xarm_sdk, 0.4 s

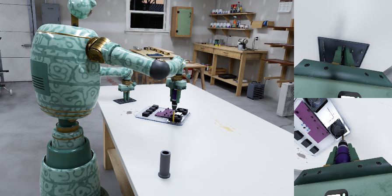R 421 -449 147, 0 0 -100, -7 -100 0, 32. L 520 50 15, 0 0 -100, -97 25 0, 11. Base. Camera -716 -1223 557, 72 63 -28, 66 -75 4
right.set_servo_cartesian([420.5, -449.2, 146.8, -179.8, 0.1, -3.8])
right.set_gripper_position(248)
left.set_servo_cartesian([519.7, 49.7, 15.1, -179.7, -0.2, -104.7])
left.set_gripper_position(85)
base.move(0.0, 0.0, 0.0)

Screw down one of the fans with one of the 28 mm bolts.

right.set_servo_cartesian([420.0, -449.2, 152.0, -179.9, 0.4, -3.8])
right.set_gripper_position(1)
left.set_servo_cartesian([519.8, 49.4, 14.6, -179.8, -0.1, -104.7])
left.set_gripper_position(1)
base.move(0.1, 0.2, 0.0)
